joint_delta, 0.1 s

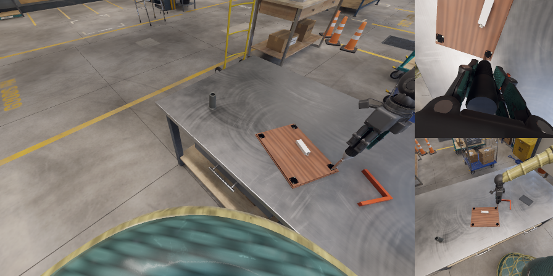R joints 160 50 5 118 -61 -60 -3, 587 -448 198, -5 0 -100, 51 -86 -2, 34. Torso joints 579. Camera 126 13 663, 63 12 -77, 19 -98 0

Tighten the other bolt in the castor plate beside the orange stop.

R497506504500494498504466
